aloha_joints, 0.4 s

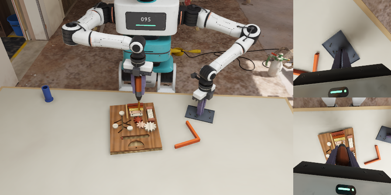R joints 95 17 -93 101 -85 88 -87, 405 -19 176, 0 0 -100, 16 99 0, 33. L joints 78 67 -104 116 -106 70 -79, 369 307 15, 0 0 -100, -74 67 0, 6. Torso joints 353. Base. Camera 1364 77 975, -75 -4 -66, -6 100 0
[1.358, 1.168, -1.818, 2.028, -1.852, 1.217, -1.383, 0.05, 1.666, 0.297, -1.623, 1.756, -1.485, 1.532, -1.520, 0.26, 0.353, 0.000, 0.000, 0.000]

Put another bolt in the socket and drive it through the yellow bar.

[1.358, 1.168, -1.818, 2.027, -1.850, 1.219, -1.385, 0.02, 1.666, 0.292, -1.619, 1.756, -1.485, 1.531, -1.515, 0.18, 0.353, 0.000, 0.000, 0.000]
